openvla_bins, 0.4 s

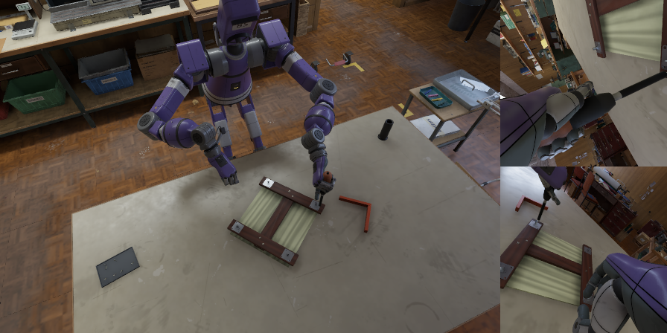R -82 55 1162, 4 62 79, 65 58 -49, 4, tips 17 33 106, 18 61 108, 6 44 74, -10 40 66. L 322 95 1074, 76 64 -12, 63 -68 37, 0, tips 65 -96 79, 21 -31 74, 6 -26 67, -11 -26 63. Base. Camera 1119, -5 -61 -79

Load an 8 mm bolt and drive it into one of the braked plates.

128 128 128 128 128 128 12 128 128 128 128 128 128 128 128 128 128 128 128 126 130 127 128 128 128 0 128 128 128 128 128 128 128 128 128 128 128 128 128 128 128
